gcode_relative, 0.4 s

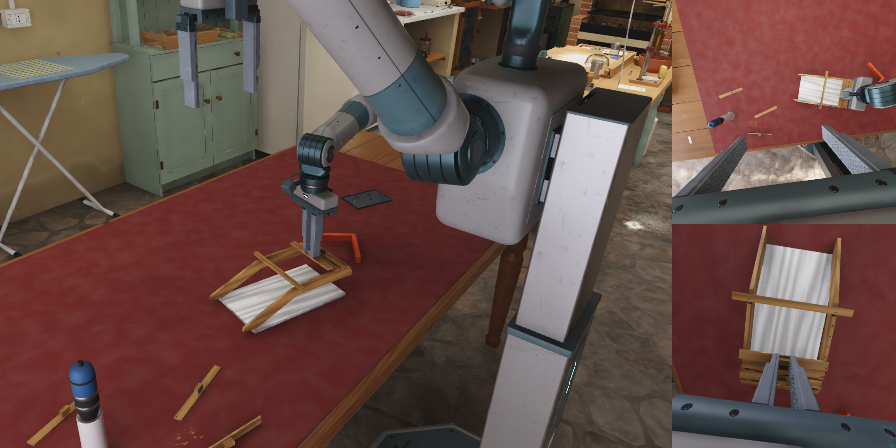R 457 36 868, -1 -1 -100, 96 -28 0, 17. L 438 348 1322, 0 0 -100, 0 -100 0, 128. Camera -262 1065 1594, 48 -75 -46, -82 -56 6

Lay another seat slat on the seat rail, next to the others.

T1 G91 G1 X0.5 Y-4.6 Z-8.7 A0.0 B0.0 C0.0 S10.9
